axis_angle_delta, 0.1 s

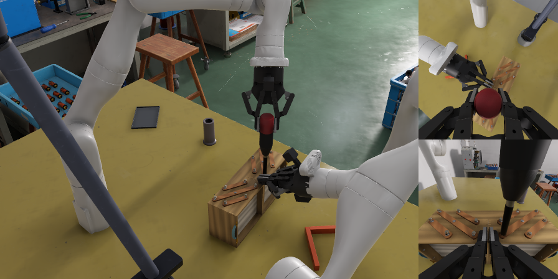R 389 -31 144, -13 92 -37, 99 14 0, 4. L 415 -5 305, -40 -29 -87, -59 81 0, 35. Camera -348 -544 945, 57 56 -60, 68 -73 -4

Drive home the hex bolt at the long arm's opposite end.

right position: -0.1 -0.1 -0.5; rotation: -0.99 -0.06 0.11 0.7; gripper: 0.7
left position: 0.0 0.0 -0.6; rotation: 0.97 -0.21 -0.11 0.2; gripper: 2.1
